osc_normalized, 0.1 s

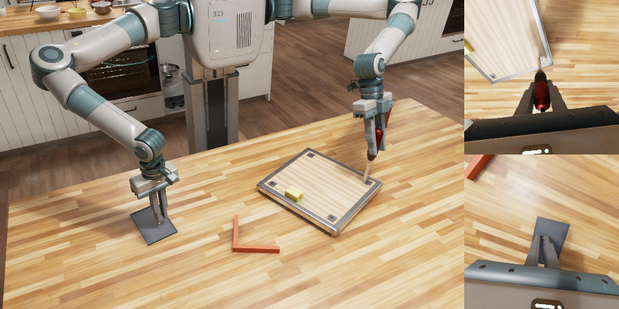R 531 -429 39, -1 0 -100, 23 -97 0, 11. L 677 241 179, 36 7 -93, -18 98 0, 32. Camera 1320 -554 820, -74 34 -58, 42 91 0

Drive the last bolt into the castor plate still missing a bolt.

[-0.004, 0.005, -0.005, 0.001, 0.004, -0.235, 0.83, 0.000, 0.000, 0.000, 0.000, 0.000, 0.000, 0.64]
